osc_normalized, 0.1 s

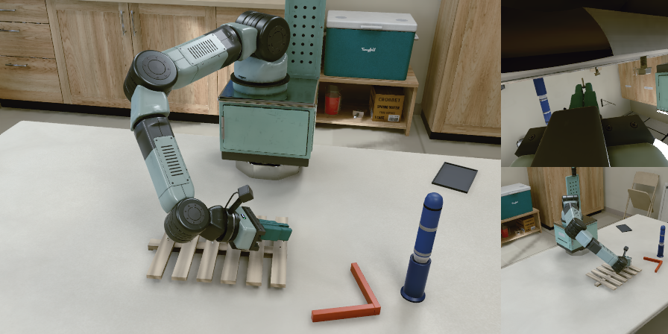R 419 87 63, -47 81 -35, -87 -50 0, 6. Camera 1276 149 682, -87 -14 -47, -16 99 1

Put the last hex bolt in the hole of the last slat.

[0.005, 0.001, -0.016, 0.000, 0.000, 0.000, 1.00]
